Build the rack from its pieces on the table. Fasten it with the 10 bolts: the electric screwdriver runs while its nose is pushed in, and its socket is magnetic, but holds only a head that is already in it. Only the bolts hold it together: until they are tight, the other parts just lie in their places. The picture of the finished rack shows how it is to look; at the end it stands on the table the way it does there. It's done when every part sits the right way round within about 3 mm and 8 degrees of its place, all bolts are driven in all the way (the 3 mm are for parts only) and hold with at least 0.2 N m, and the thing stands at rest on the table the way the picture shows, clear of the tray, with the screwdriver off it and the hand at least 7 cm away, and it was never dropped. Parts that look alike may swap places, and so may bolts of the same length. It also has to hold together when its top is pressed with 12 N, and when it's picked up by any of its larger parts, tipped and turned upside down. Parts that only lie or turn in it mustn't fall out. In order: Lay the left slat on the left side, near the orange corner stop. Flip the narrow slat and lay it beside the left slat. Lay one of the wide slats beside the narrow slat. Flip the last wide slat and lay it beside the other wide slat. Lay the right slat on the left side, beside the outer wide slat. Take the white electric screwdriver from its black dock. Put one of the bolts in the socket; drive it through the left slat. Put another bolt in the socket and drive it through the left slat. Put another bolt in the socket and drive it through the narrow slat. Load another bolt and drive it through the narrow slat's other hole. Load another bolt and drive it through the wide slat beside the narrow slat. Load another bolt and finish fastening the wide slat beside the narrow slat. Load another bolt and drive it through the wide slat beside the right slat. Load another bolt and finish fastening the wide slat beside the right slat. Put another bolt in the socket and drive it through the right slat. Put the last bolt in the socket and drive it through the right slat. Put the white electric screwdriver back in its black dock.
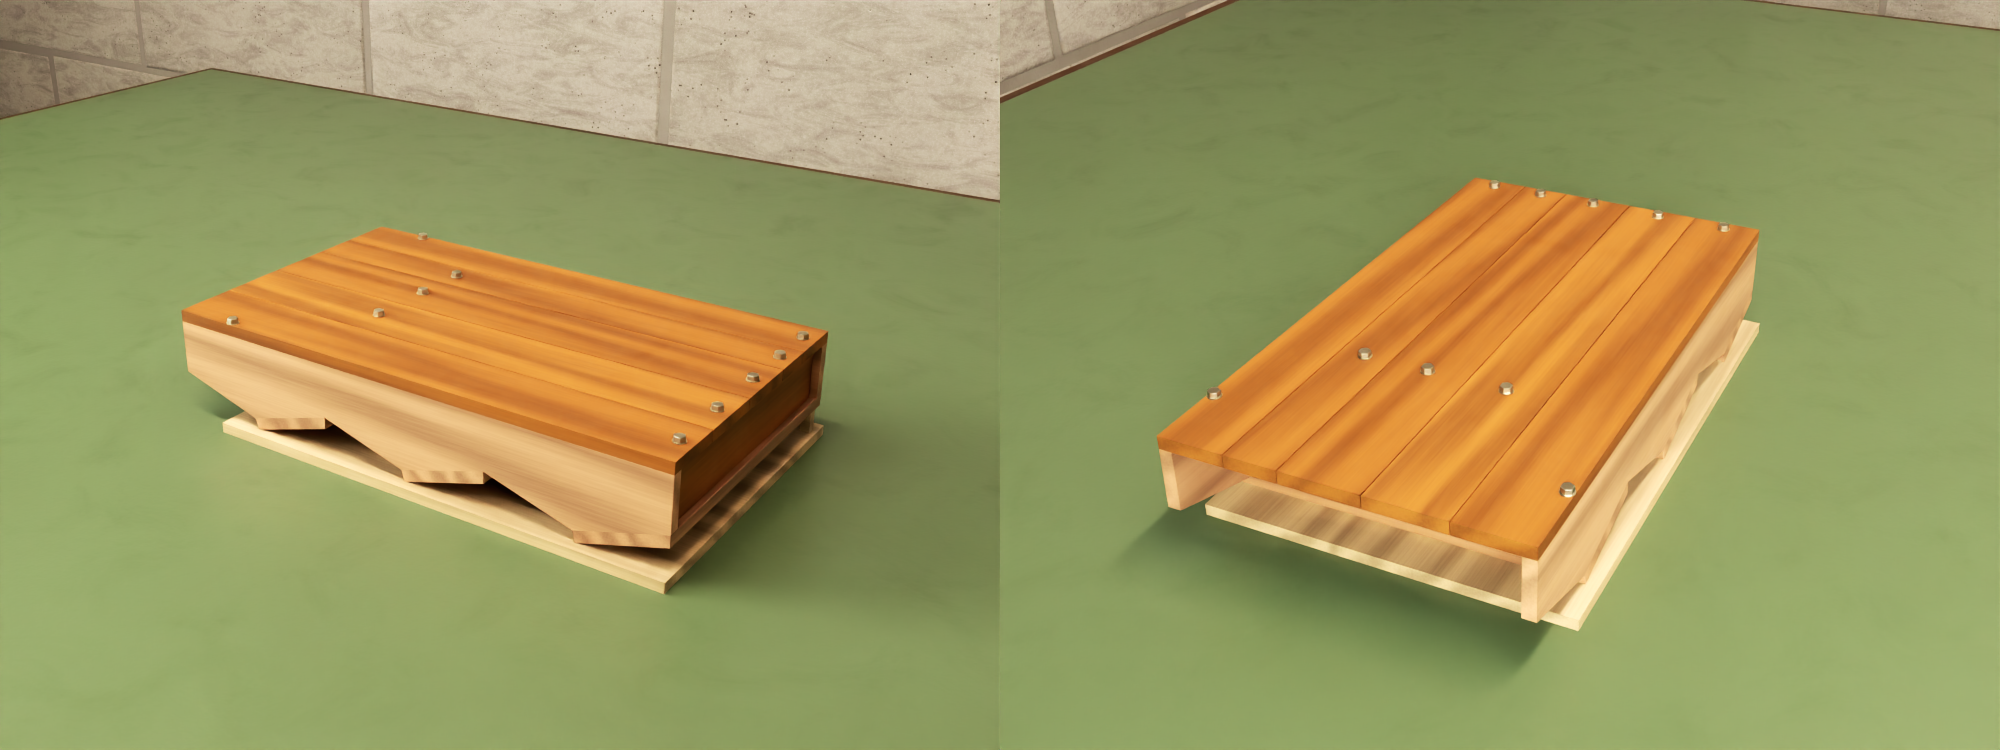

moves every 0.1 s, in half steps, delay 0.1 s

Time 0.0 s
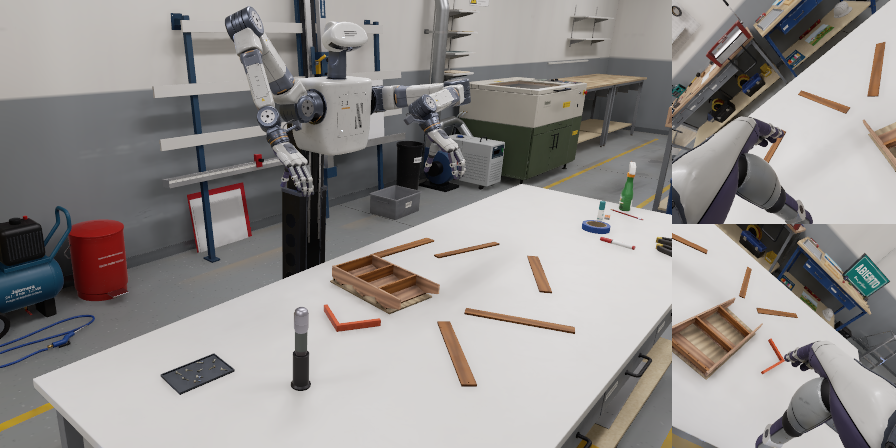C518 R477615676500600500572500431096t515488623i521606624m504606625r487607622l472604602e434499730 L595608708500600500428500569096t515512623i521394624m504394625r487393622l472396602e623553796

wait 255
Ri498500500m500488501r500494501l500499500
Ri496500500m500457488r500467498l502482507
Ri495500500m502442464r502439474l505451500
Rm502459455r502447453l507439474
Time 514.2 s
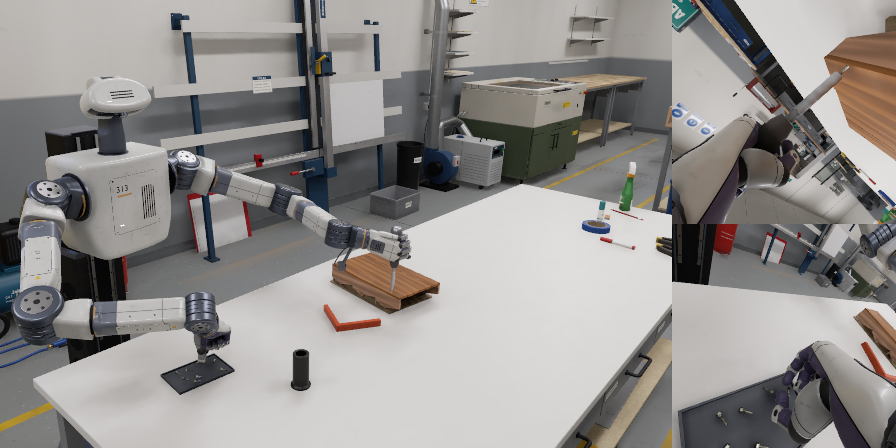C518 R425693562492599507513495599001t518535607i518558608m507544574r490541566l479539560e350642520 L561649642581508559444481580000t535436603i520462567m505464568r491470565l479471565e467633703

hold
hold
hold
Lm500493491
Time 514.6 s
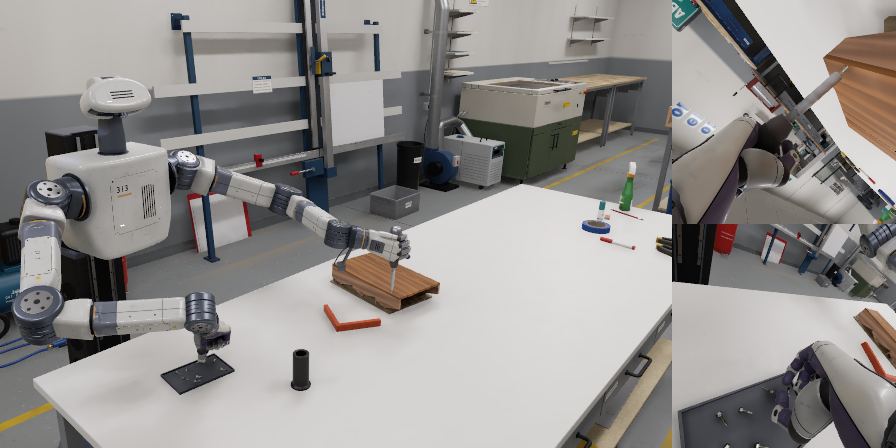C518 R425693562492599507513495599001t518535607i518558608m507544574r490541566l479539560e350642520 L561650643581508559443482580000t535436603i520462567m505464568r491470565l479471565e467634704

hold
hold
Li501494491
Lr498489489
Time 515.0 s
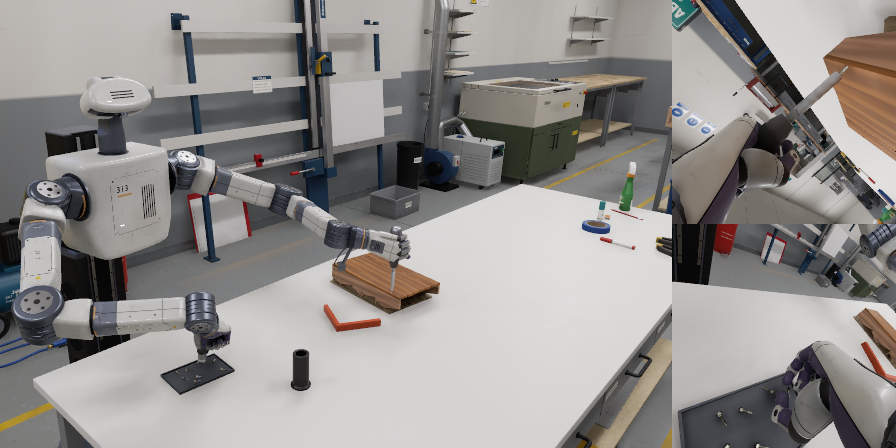C518 R425693562492599507513495599001t518535607i518558608m507544574r490541566l479539560e350642520 L561650643581508559443482580000t535436603i520462567m505464568r491470565l479471565e467634704

hold
hold
Lm500492492
hold
hold
hold
hold
hold
hold
hold
Li500494491
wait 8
Ll498488482
hold
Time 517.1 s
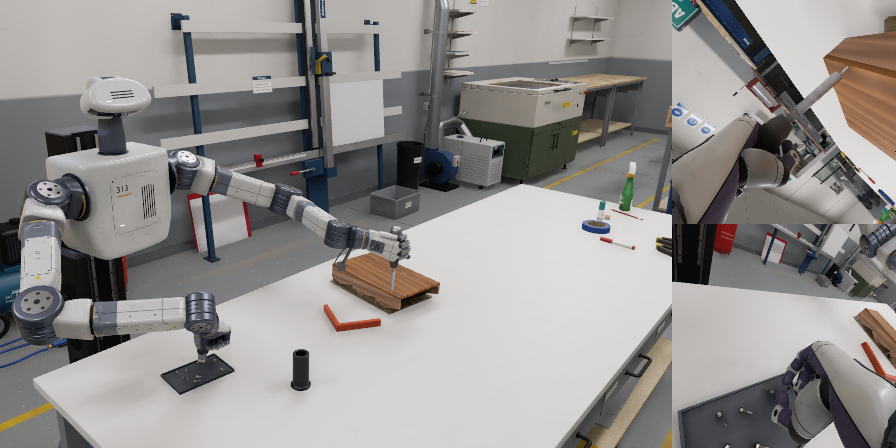C518 R425693562492599507513495599001t518535607i518558608m507544574r490541566l479539560e350642520 L561650643581508559443482580000t535436603i520462567m506464568r491470566l479471565e467634704

Lr499489488
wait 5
Ll499488482
hold
hold
hold
Li501494491m499492493
hold
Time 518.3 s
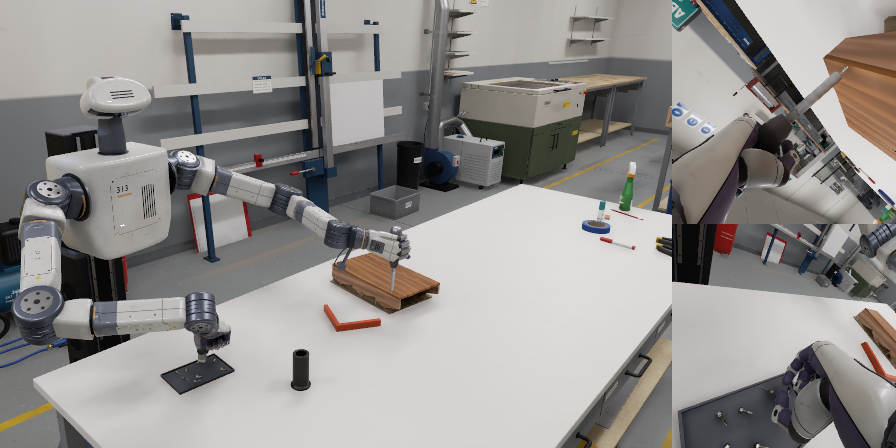C518 R425693562492599507513495599001t518535607i518558608m507544574r490541566l479539560e350642520 L561650643581508559443482580000t535436603i520462567m506464568r491470565l479471565e467634704

hold
Lm500492492
hold
hold
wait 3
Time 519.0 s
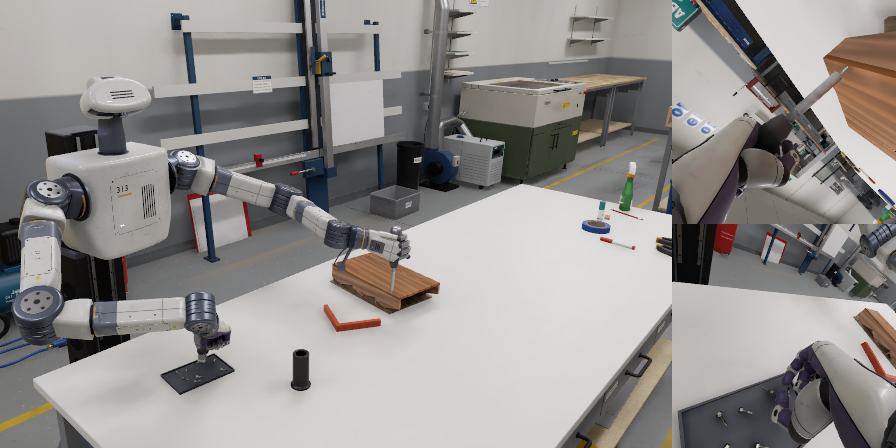C518 R425693562492599507513495599001t518535607i518558608m507544574r490541566l479539560e350642520 L561650643581508559443482580000t535436603i520462567m505464568r491470566l479471565e467634704

Li500494491
L500500500
L500502500
L498504501
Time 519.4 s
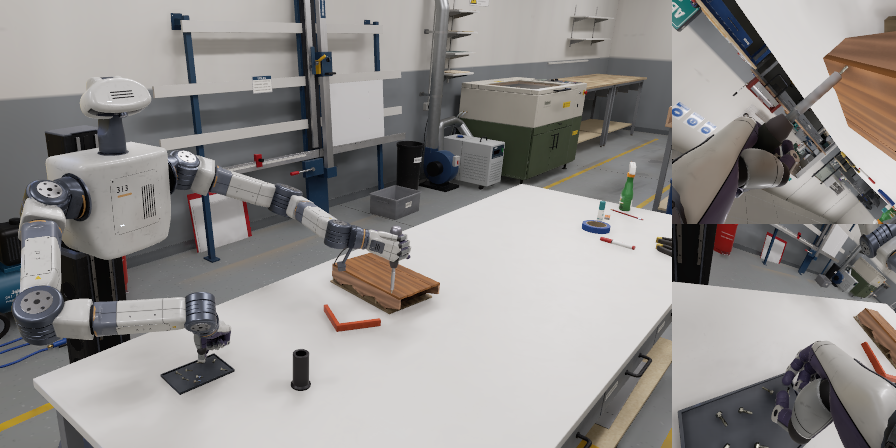C518 R425693562492599507513495599001t518535607i518558608m507544574r490541566l479539560e350642520 L561650643581508559443482580000t535436603i520462567m505464568r491470566l479471565e467634704

L498506501
L498506501r498489489
L500504500
L499502502
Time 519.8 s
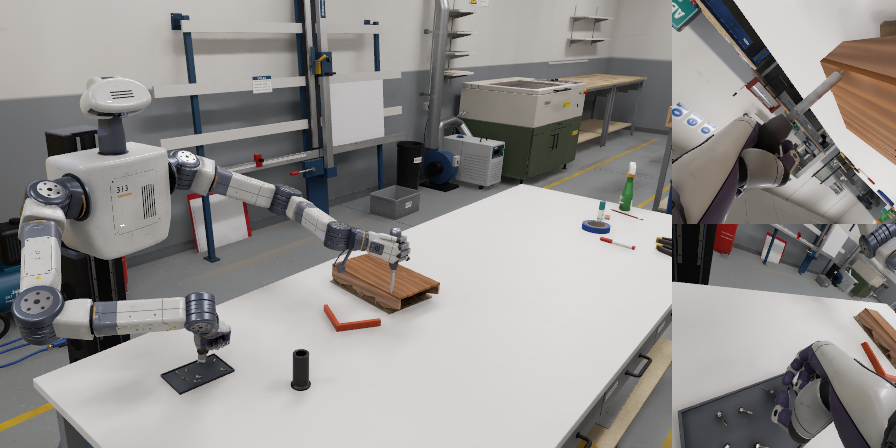C518 R425693562492599507513495599001t518535607i518558608m507544574r490541566l479539560e350642520 L561651643581508559443482580000t535436603i520462567m505464568r491469566l479471565e466634704

hold
L498500501l500488482
L499500498
L501500498l499488482
L505500496m500493491
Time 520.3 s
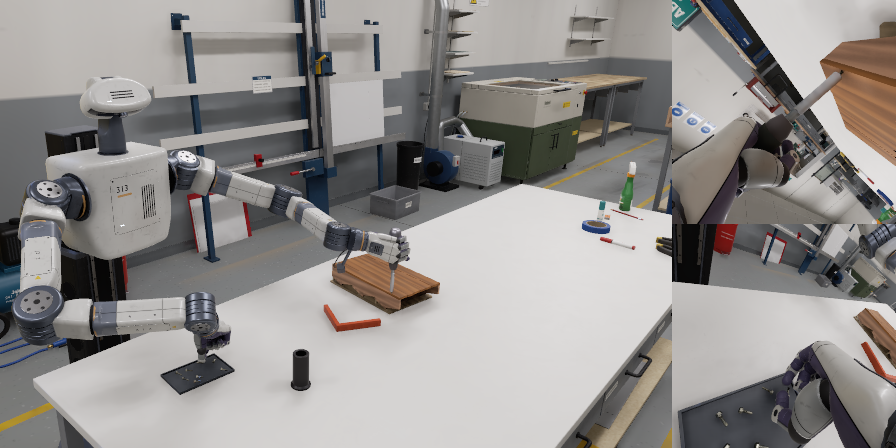C518 R425693562492599507513495599001t518535607i518558608m507544574r490541566l479539560e350642520 L560651643580508559443482580000t535436603i520462567m505464568r491469566l479471565e466634704

L504500501
L503500503
hold
L501500502
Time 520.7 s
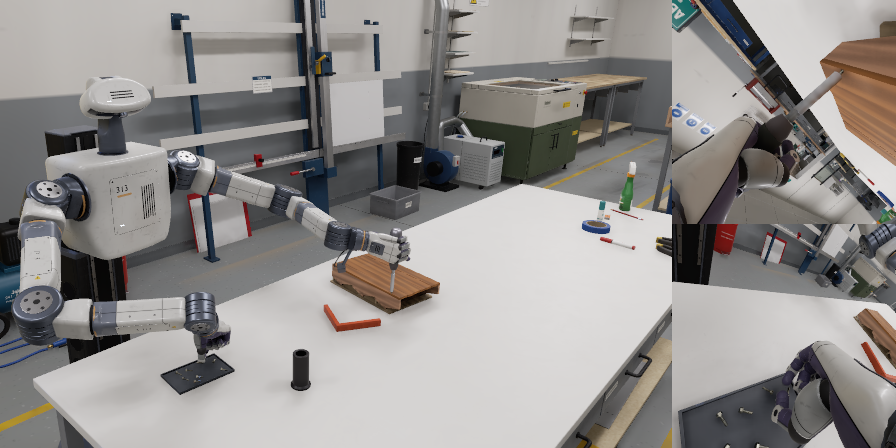C518 R425693562492599507513495599001t518535607i518558608m507544574r490541566l479539560e350642520 L561651643581509559444481580000t535436603i520462567m506464568r491469566l479471565e466634703

L499502502r499489488
L501506502501500498500
L501510502
L500514500503500497500
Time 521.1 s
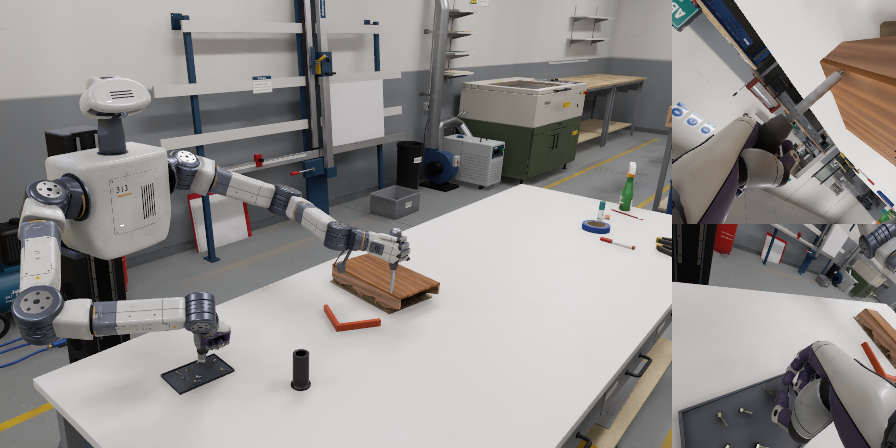C518 R425692562492599507513495599001t518535607i518558608m507544574r490541566l479539560e350642520 L561651643581508559443482580000t535436603i520462567m506464567r491470565l479471565e466634704

L500514500m499492492
L502514499l498488482
hold
Lm500492492
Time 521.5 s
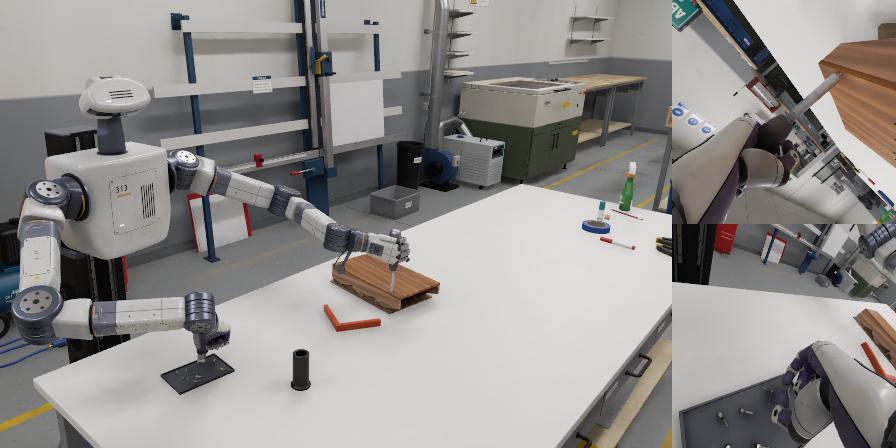C518 R424692562492599507513495599001t518535607i518558608m507544574r490541566l479539560e350642520 L560652643581508559443482580000t535436603i520462567m505464568r491470565l479471565e466635703

hold
hold
hold
hold
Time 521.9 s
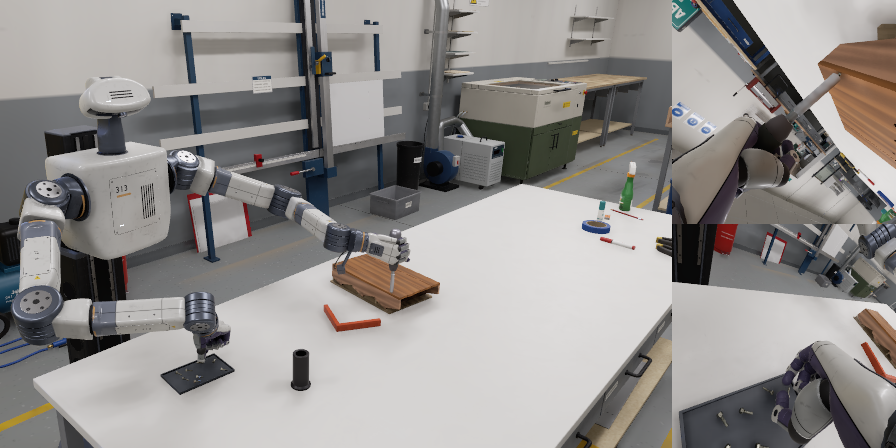C518 R424692562492599507513495599001t518535607i518558608m507544574r490541566l479539560e350642520 L561652643581508559443482580000t535436603i520462567m505464568r491470565l478471565e466635703

L502512499
hold
Li501494490
L500512500l499488482
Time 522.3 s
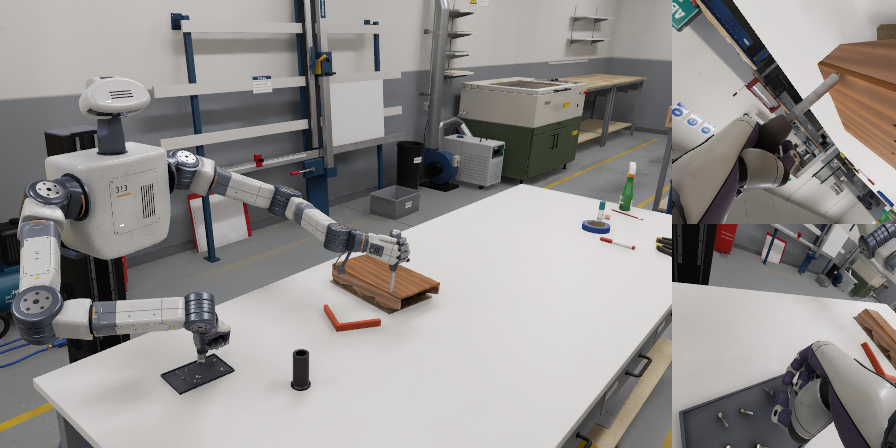C518 R424692562492599507513495599001t518535607i518558608m507544574r490541566l479539560e350642520 L561652643581508559443482580000t535436603i520462567m505464568r491470565l478471565e466635703

hold
L501512502
L502512501
L502512499i501494491
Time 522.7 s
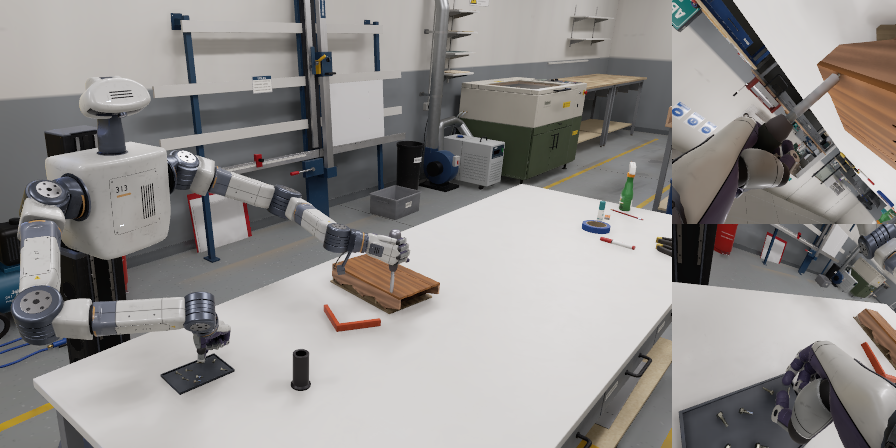C518 R424692562492599507513495599001t518535607i518558608m507544574r490541566l479539560e350642520 L560652643581508559443482580000t535436603i520462567m505464568r491470565l479471565e466635703

hold
Lr498489488
hold
hold
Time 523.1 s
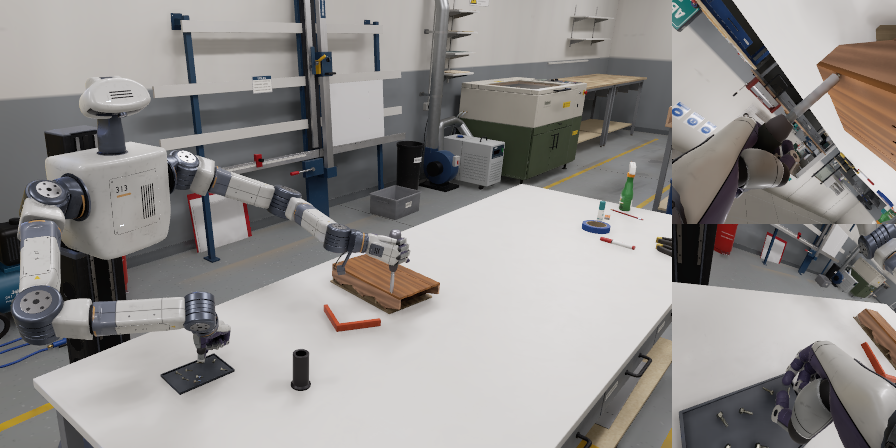C518 R425692562492599507513495599001t518535607i518558608m507544574r490541566l479539560e350642520 L561652643581508559443482580000t535436603i520462567m505464568r491470565l479471565e466635703

hold
Li500494491
hold
L500512500
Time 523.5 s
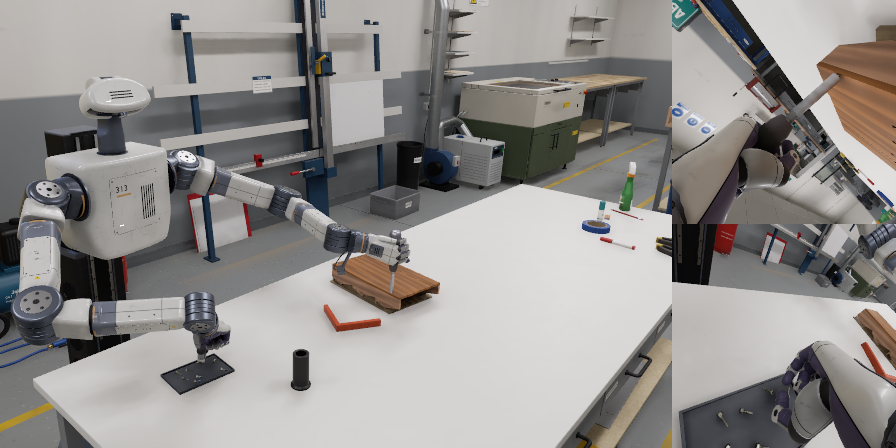C518 R425692562492599507513495599001t518535607i518558608m507544574r490541566l479539560e350642520 L561653643581508559443482580000t535436603i520462567m505464568r491470565l479471565e466635703

hold
Lm500492493
hold
Lr499489489
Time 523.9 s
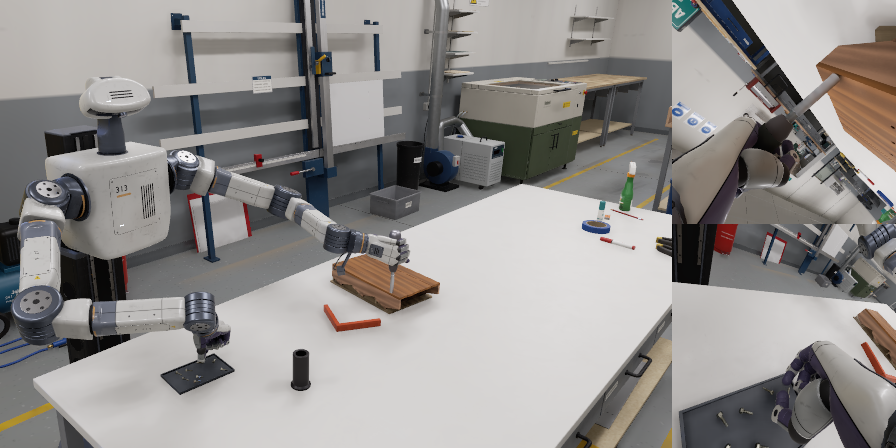C518 R425692562492599507513495599001t518535607i518558608m507544574r490541566l479539560e350642520 L560653643581508559443482580000t535436603i520462567m505464568r491470565l479471565e466635703

hold
hold
L502510499m500492492
Ll500488482
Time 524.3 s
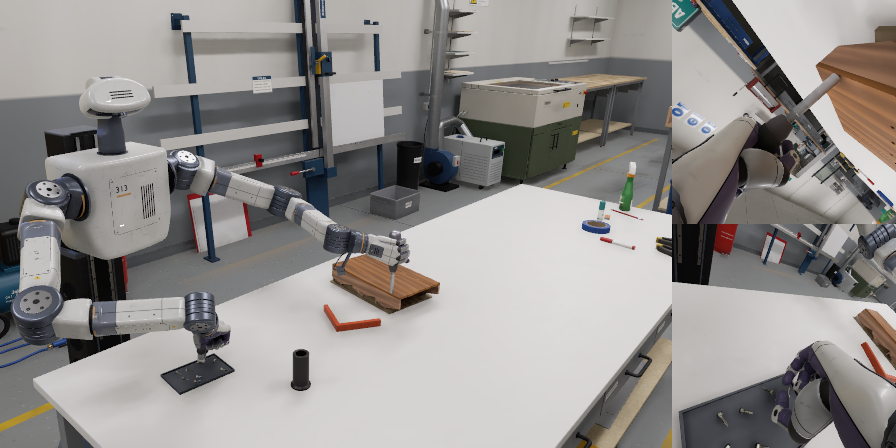C518 R425692562492599507513495599001t518535607i518558608m507544574r490541566l479539560e350642520 L560653643581508559443482580000t535436603i520462567m505464568r491469566l479471565e466635703

L502510499
hold
L502510499l499488482
hold
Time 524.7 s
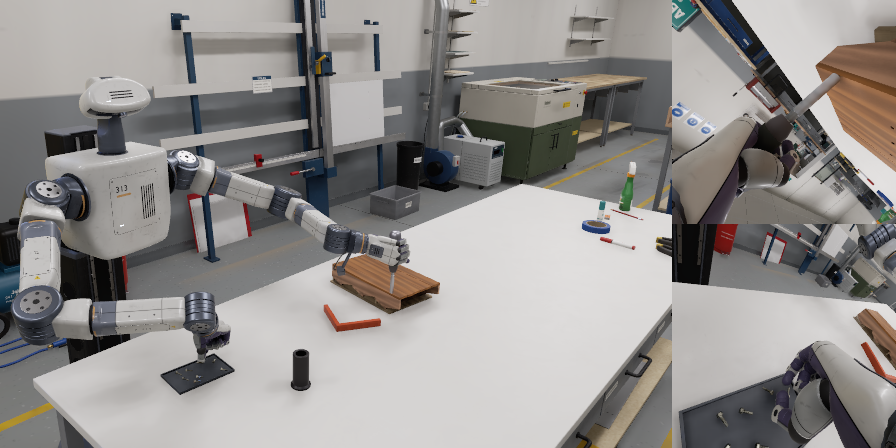C518 R425692562492599507513495599001t518535607i518558608m507544574r490541566l479539560e350642520 L560653643581508559443482580000t535436603i520462567m506464568r491469566l479471565e466635703

hold
hold
hold
hold
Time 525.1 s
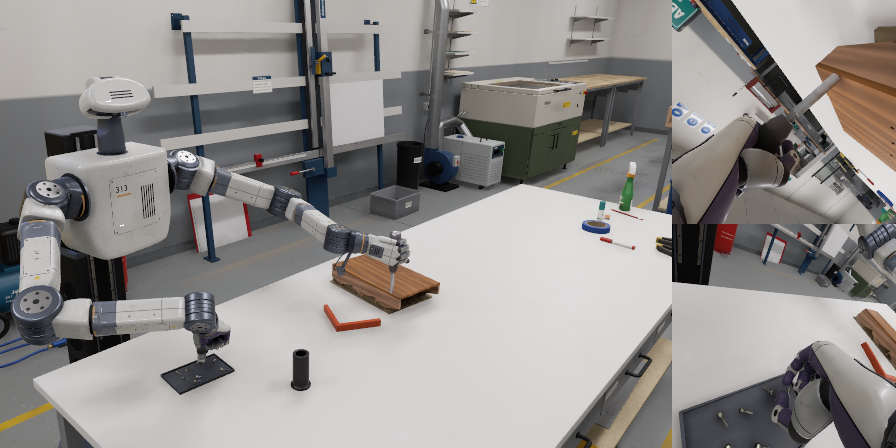C518 R424692562492599507513495599001t518535607i518558608m507544574r490541566l479539560e350642520 L560653643581508559443482580000t535436603i520462567m506464568r491469566l479471565e466635703

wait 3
Ll498489482
hold
L500508500501496498500
L497506503502490499500
L494502502502490499500l499488482
L498496499502494499500
L499494498i501494491
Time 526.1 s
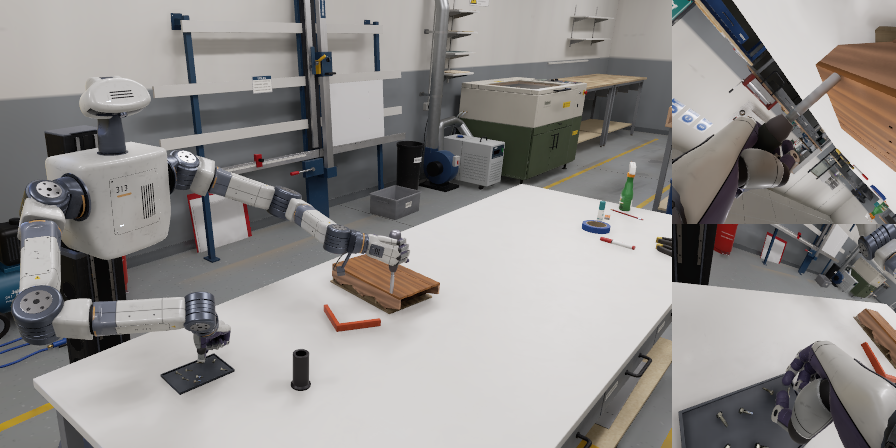C518 R425693562492599507513495599001t518535607i518558608m507544574r490541566l479539560e350642520 L560653643578508562440482578000t535436603i520462567m506464568r491469566l478471565e466636702

L499494498
L499490498
Ll499488482
L500490500
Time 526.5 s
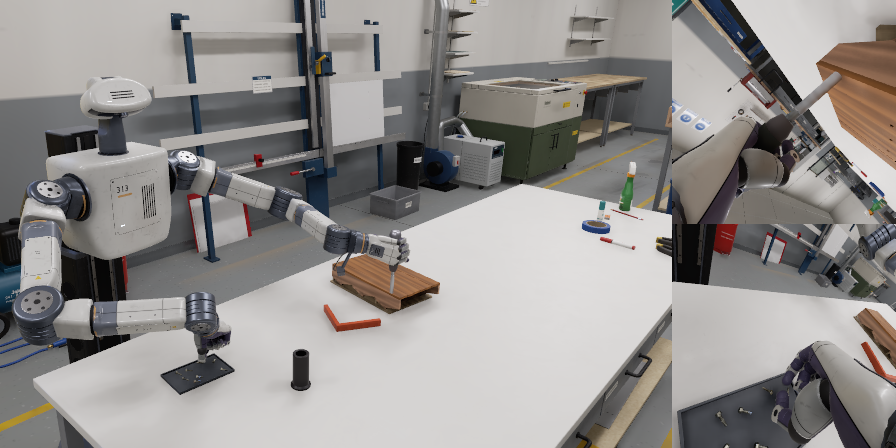C518 R425693562492599507513495599001t518535607i518558608m507544574r490541566l479539560e350642520 L560652643577507563439481577000t535436603i520462567m506464568r491469566l479471565e466636701

L498494501
hold
Lr498490488
hold
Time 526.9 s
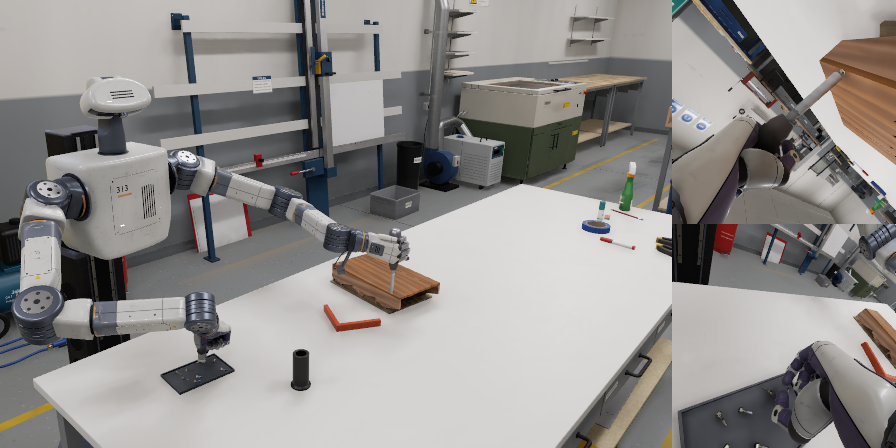C518 R425693562492599506513495599001t518535607i518558608m507544574r490541566l479539560e350642520 L560651643577507563439481577000t535436603i520462567m506464568r491469566l479471565e466635701

hold
Lm499492492
hold
L500500500499500502500i500494491
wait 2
L498498501498500501500
Lr499489488
hold
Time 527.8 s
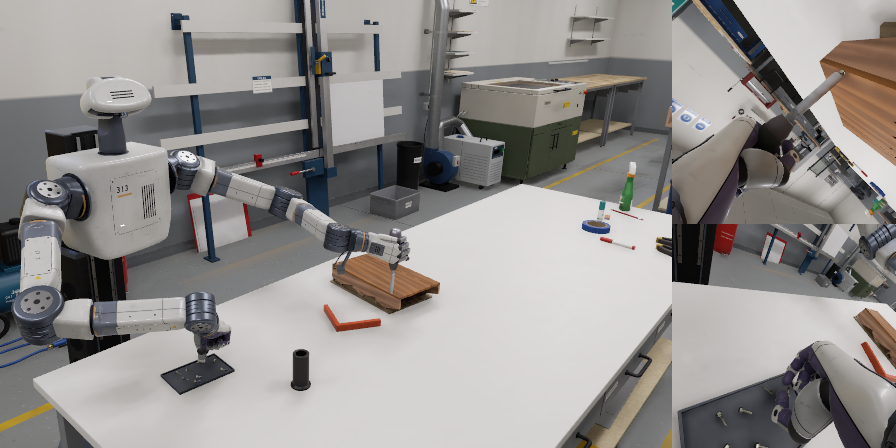C518 R425693562492599507513495599001t518535607i518558608m507544574r490541566l479539560e350642520 L560651643577508563439482577000t535436603i520462567m505464568r491470565l479471565e467635701

hold
hold
hold
hold
hold
hold
L499498498m500493492
hold
hold
hold
hold
Lr499489489
hold
hold
hold
hold
hold
hold
hold
hold
Lr498489488
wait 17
Lm500492492
hold
hold
Li501494490
hold
hold
hold
hold
Lr499489488
hold
hold
hold
hold
hold
hold
hold
R498500501
R496504501500498500500
R494508500500496500500 Li500494491
R492510500500494500500
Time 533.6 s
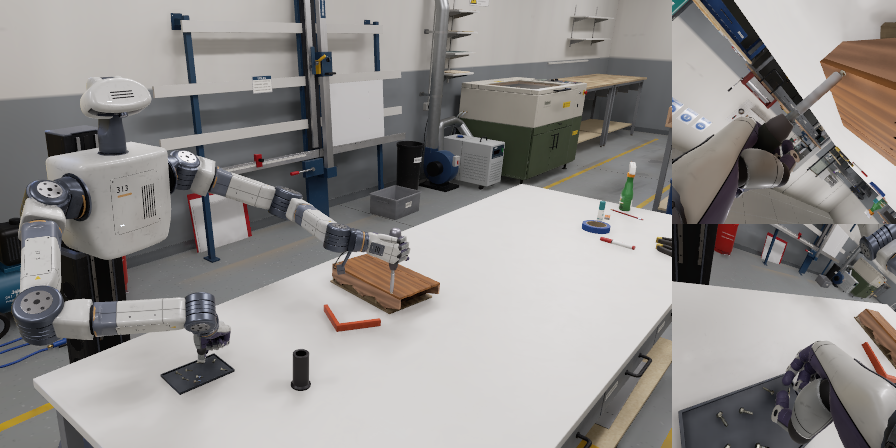C518 R424693562492599506512495599001t518535607i518558608m507544574r490541566l479539560e350642520 L560651643577508563439482577000t535436603i520462567m506464568r491470565l479471565e466635701

R492510500
R492510500500496500500
R492510500500496500500
R492510500500494500500
